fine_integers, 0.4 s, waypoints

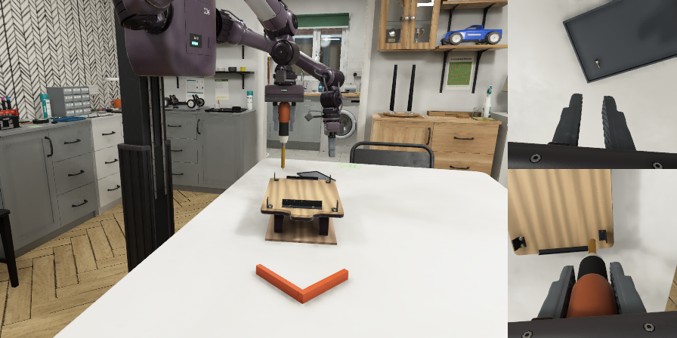R 430 -24 250, 1 -1 -100, -96 -28 0, 35. L 504 338 106, 9 -8 -99, -31 95 -11, 20. Base. Camera 778 -1045 395, -39 89 -25, 92 40 1
42988,-2408,25040,25052,-18836,200,3450,50369,33752,10642,-4822,30268,-1490,1967,0,0,0

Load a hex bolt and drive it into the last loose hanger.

42959,-2389,25114,25053,-18835,199,45,50273,34047,5727,-11230,29365,-101,1967,0,5,-2
